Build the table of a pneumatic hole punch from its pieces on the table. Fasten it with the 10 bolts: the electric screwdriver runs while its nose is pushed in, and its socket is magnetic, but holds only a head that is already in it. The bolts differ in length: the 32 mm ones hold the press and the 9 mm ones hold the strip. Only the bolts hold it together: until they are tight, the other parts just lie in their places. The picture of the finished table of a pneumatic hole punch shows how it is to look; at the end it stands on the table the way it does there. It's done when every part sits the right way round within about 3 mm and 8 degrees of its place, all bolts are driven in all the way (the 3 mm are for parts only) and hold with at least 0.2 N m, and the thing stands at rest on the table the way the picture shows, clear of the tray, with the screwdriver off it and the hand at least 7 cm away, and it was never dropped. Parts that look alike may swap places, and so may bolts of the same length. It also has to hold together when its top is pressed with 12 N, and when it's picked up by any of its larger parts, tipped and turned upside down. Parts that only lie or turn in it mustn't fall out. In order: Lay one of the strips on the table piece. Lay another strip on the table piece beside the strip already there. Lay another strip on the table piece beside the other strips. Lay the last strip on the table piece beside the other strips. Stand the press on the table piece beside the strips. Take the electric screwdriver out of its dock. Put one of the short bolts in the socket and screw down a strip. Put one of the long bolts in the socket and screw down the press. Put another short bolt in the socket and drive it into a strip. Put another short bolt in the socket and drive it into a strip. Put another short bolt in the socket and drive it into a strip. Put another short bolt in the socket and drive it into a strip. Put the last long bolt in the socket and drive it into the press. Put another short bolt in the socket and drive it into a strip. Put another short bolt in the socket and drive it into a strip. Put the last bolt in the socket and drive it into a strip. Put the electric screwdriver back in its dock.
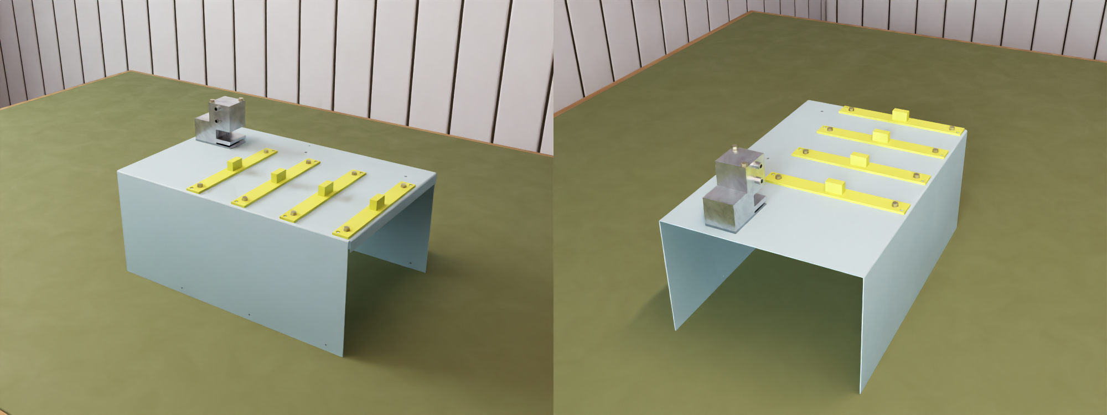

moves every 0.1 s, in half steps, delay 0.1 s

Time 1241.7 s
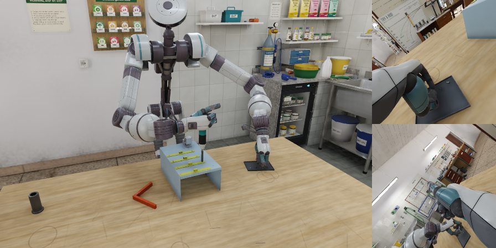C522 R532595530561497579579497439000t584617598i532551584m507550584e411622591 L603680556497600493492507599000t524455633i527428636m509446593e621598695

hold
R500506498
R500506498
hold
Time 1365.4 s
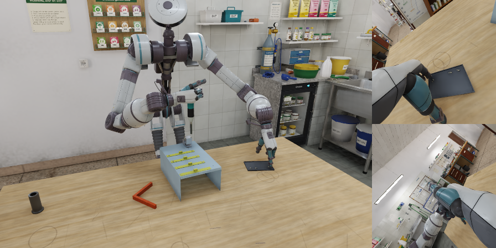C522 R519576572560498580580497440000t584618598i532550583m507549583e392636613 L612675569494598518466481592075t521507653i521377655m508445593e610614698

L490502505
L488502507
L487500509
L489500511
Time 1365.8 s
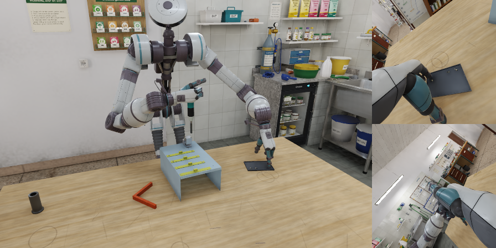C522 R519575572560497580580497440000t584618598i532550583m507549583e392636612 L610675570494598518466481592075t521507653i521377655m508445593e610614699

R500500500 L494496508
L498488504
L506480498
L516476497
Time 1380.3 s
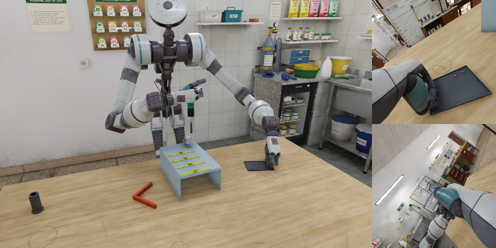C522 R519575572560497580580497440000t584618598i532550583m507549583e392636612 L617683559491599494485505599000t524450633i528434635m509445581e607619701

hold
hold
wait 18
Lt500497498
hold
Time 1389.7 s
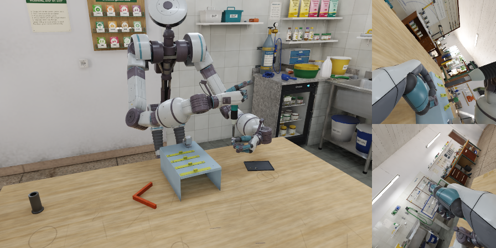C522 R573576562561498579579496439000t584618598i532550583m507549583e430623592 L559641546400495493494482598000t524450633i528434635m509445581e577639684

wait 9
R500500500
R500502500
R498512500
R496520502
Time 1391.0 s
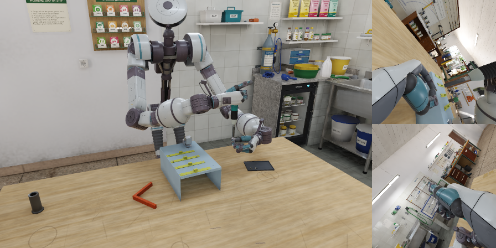C522 R573576562561498579579496439000t584618598i532550583m507549583e430623593 L559641546400495493494482598000t524450633i528435635m509445581e577639684

R494526502
R496524502
R498520500
R498518502
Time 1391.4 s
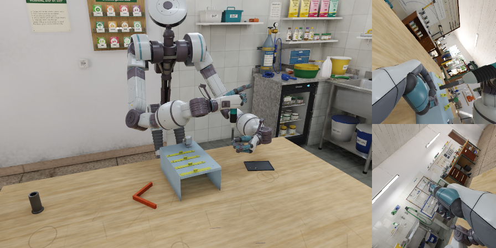C522 R572581562561498579579496439000t584618598i532550583m507549583e430625595 L559641546400495493494482598000t524450633i528435635m509445581e577639684

R500514502
R504514502
R506512502
R508514502 L500496500
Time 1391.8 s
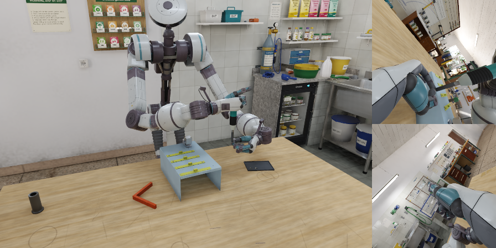C522 R573584562561498579579496439000t584618598i532550583m507549583e430627596 L559642546400495493494482598000t522450633i528434636m509445581e577639684

R506512502
R504510502
R502508502
Lt504496498i501503498
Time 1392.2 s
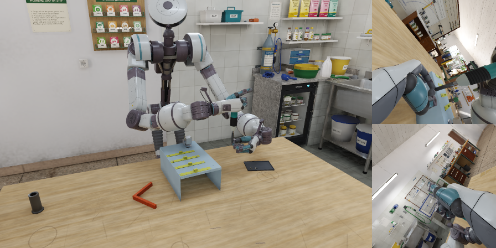C522 R574586563561500579579496439000t584617598i532550583m507549583e430626596 L559642546400494493494481598000t521449632i527434636m509445581e577639684

Li501504498
R498500500 Lt503497499i501505497
R494496500
R492492498
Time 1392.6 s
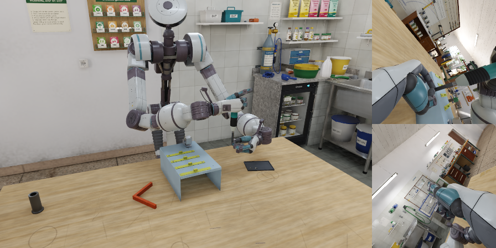C522 R574586563561500579579497439000t584617598i532550583m507549583e430626596 L559642546400494493494482598000t522448632i528434636m509445581e577639684

R492492498 Lt503499500
R494492498e496500498
hold
R498496500
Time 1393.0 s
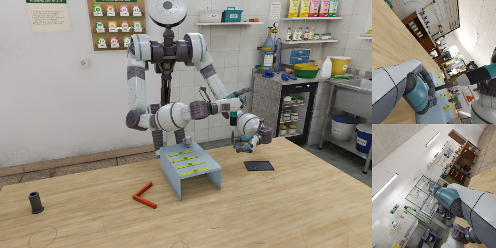C522 R573584562561499579579496439000t584618598i532550583m507549583e429626596 L559641546400495493494482598000t523448632i528435636m509445581e577639684

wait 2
Lt501499499
hold
R500498500500500502500
hold
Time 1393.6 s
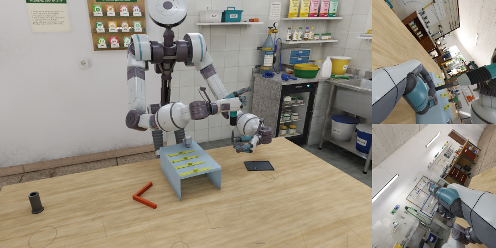C522 R572584562561498579579496439000t584618598i532550583m507549583e429627596 L559641546400495493494482598000t523448632i528435635m509445581e577639684

Li500502499
hold
Lt500498500
hold
L500500500t500499500i500501499m500500501
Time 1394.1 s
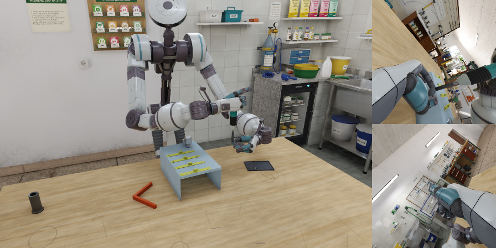C522 R572584562561498579579496439000t584618598i532550583m507549583e429626595 L559641546400495493494482598000t523448632i528435635m509445581e577639684

L500504500m500500502
L500508500m500500503
L500514500m500500503
L500514500t501500500
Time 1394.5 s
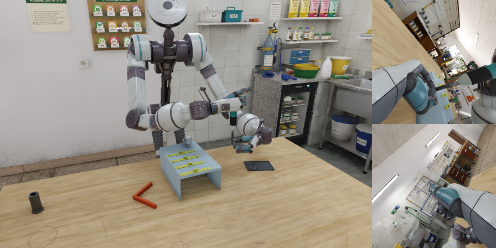C522 R572584562561498579579496439000t584618598i532550583m507549583e429626596 L559642546400495493494482598000t523448632i528435635m509445583e577639684

L500512500m500500502
L500508502m500500502
L500506502
Lm500500501
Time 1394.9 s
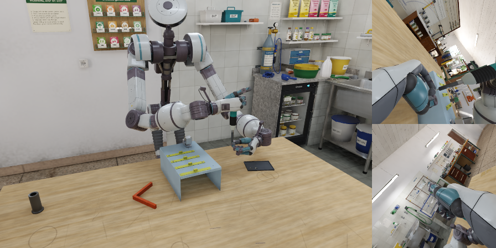C522 R572584562561498579579497439000t584618598i532550583m507549583e429626596 L559644546400495493494482598000t524448632i528435635m509446586e576640684

Lm500500501
hold
hold
hold
hold
hold
hold
Lm500500501
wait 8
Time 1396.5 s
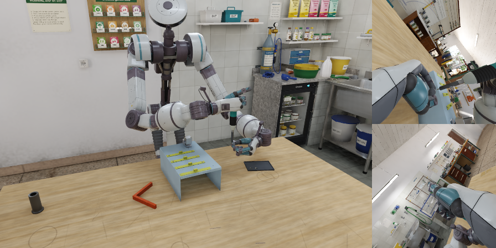C522 R572584562561498579579497439000t584618598i532550583m507549583e429626595 L559645546400495493494482598000t524448632i528435635m509446588e576640684

hold
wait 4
Lt501501501i500499500m500500501
Lt501504501i500496500m500500503
Lt500507501i499494500
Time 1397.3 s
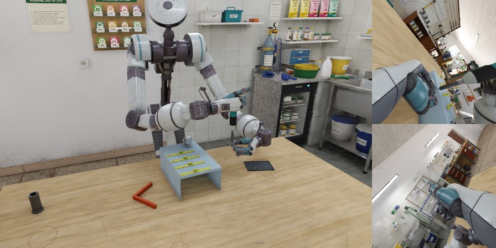C522 R572584562561498579579497439000t584618598i532550583m507549583e429626595 L559645546400495493494482598000t524449632i528435635m509446588e576640684

Li499494500m500500503
Lm500500503
hold
R500494502
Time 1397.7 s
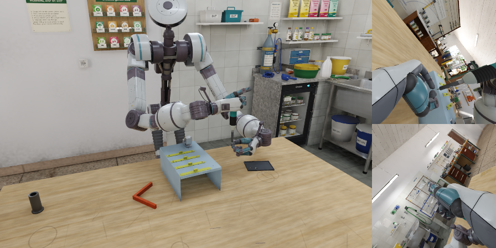C522 R572584562561498579579497439000t584618598i532550583m507549583e429626595 L559645546400495493494482598000t524455633i527428635m509446592e576640684

R500488500
R494482498 L504500500500500496500
R488478493 L506502500500500494500t500499500i500501500
R475480486 L514506503499500486500
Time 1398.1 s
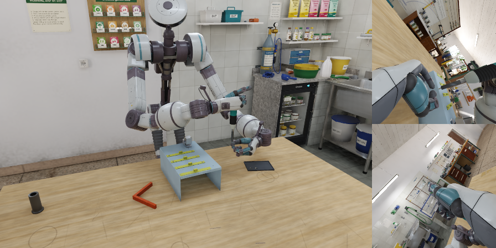C522 R572582562561498579579497439000t584618598i532550583m507549583e429626595 L559645546400495493494482598000t524455633i527427635m509446593e576640684

R463482478 L520510505499500478500
R452490469 L532514506498502468500
R446494463 L538516508498502462500
R438502460e461492490 L546518509498502458500
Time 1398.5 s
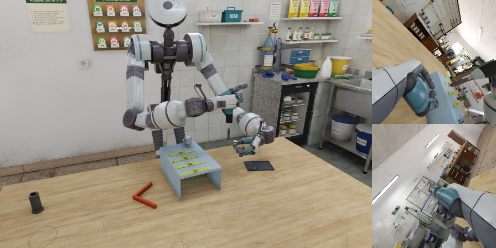C522 R566579558561498579579497439000t584618598i532550583m507549583e425625593 L563647546401509493492483598000t524454633i527428635m509446593e581637685

R434504456 L546522509499502454500e553466515
R432506458 L546522507497502452500
R434508458 L546522509497502452500
R434510460 L541522510497502452500
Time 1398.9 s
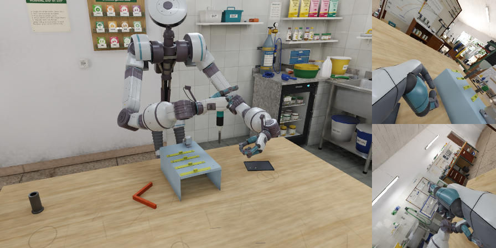C522 R553580549561498579579497439000t584618598i532550583m507549583e417624592 L573653548408539494488488599000t524454633i527428635m509446593e591631687

R434510458498498502500 L541520510499502452500
R434508458 L541520510499502452500
R436508456e467486490 L541524510497502452500
R436510456 L542526508497502452500
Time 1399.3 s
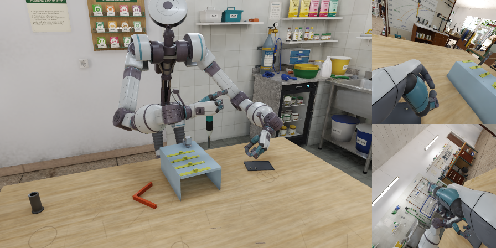C522 R540582541561498579579497439000t584618598i532550583m507549583e411623592 L582659550426567495487493599000t524454633i527428635m509446593e598625690

R436508456 L540524508497502452500
R434506458500500504500 L542522506499502452500
R434506462 L540526508499502452500
R432508462 L538526508497502452500
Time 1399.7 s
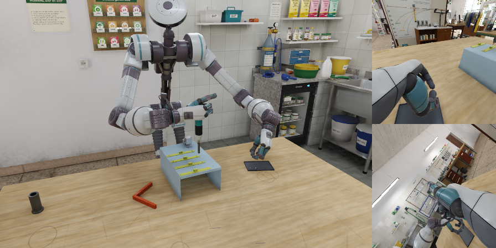C522 R527584532561498579579497439000t584618598i532550582m507549583e405621590 L592665552452587494487499599000t524454633i527428635m509446593e604621694

R434508462e472484492 L533530510497502454500
R436508464498498502500 L527532510496502458500
R440508464 L522536507498500464500
R450512469 L516538507500500472500
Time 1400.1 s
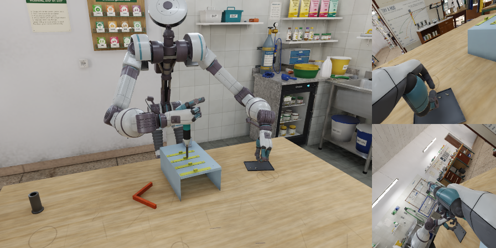C522 R513586524561498579579498439000t584618598i532550582m507549583e399619590 L600671553481598493489505599000t524454633i527428635m509446593e606619697

R461514476 L510536505499500480500
R475514482 L506530502499500488500
R485512489 L502522502
R492506496 L502512500500500498500
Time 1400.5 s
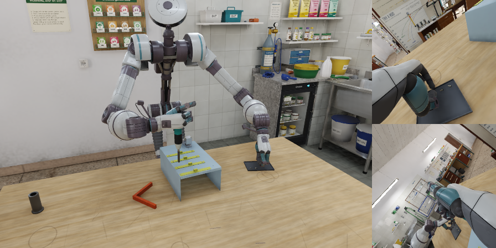C522 R505589519561498579579498439000t584618598i532550582m507549583e397617589 L603678554496600492490507599000t524454633i527428635m509446593e604621698

hold
hold
L500500502
hold
hold
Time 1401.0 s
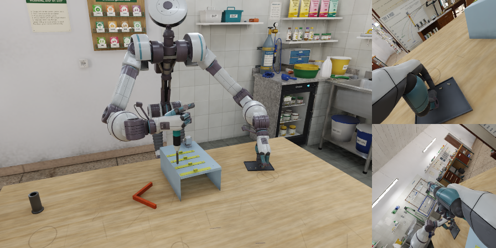C522 R504590518561498580579498439000t584618598i532550582m507549583e397617589 L603680554497600492490507599000t524454633i527428635m509446593e604622698

hold
hold
hold
hold
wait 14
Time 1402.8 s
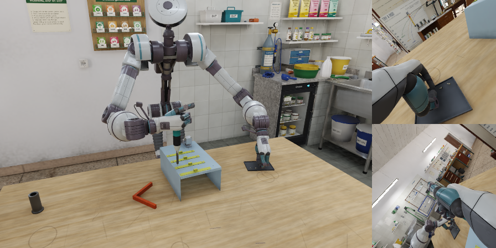C522 R504590518561498580580498439000t584618598i532550582m507549583e397617589 L603680554497600492490507599000t524454633i527428635m509446593e604622698

hold
hold
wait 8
R500500500
R500504498
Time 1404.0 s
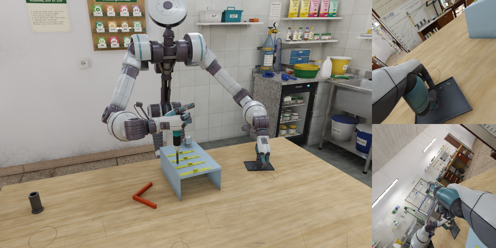C522 R504590518561498580580498439000t584618598i532550582m507549583e397617589 L603680554497600492490507599000t524454633i527428635m509446593e604622698

R500508498
R500510498
R500508498e496498498
R500504498
